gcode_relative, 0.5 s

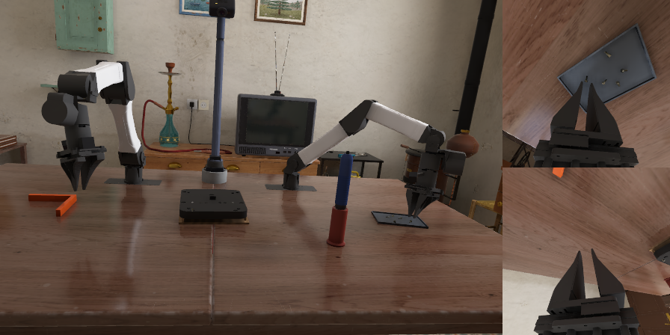R 470 -343 106, 22 18 -96, -68 74 -1, 18. L 394 613 29, 15 -13 -98, -83 -55 -6, 13. Camera 1360 -9 386, -97 11 -23, 10 99 7

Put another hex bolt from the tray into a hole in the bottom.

T1 G91 G1 X0.0 Y-0.1 Z0.0
T2 G91 G1 X-1.7 Y1.3 Z-4.2 A0.0 B1.3 C0.0 S13.1
